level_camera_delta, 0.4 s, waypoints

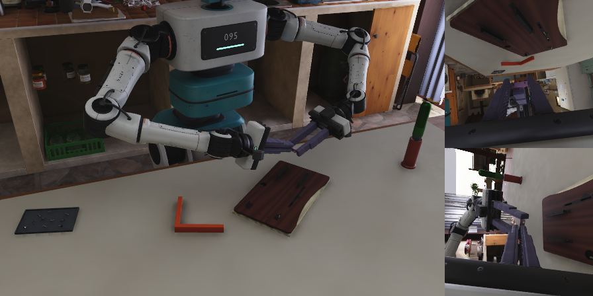R 205 631 1055, 79 32 53, -27 95 -18, 4. L 232 643 1067, -78 37 -51, 54 0 -84, 35. Base. Camera 774, 1 52 85, 100 -2 0

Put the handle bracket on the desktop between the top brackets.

R500500500500501500501 L500500500501500499495 B500500500
